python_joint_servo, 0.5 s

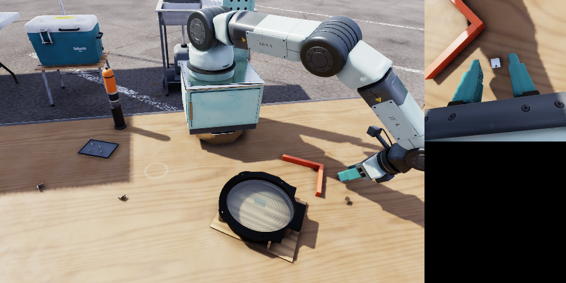R joints -33 80 21 56 -9 80 24, 345 338 41, -53 -22 -82, -39 92 1, 40. Camera 814 -186 591, -77 16 -62, 18 98 2
arm.servo_j([-0.571, 1.388, 0.358, 0.978, -0.156, 1.393, 0.417])
arm.gripper.move(0.040)

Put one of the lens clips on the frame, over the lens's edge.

arm.servo_j([-0.569, 1.387, 0.358, 0.990, -0.154, 1.380, 0.419])
arm.gripper.move(0.024)
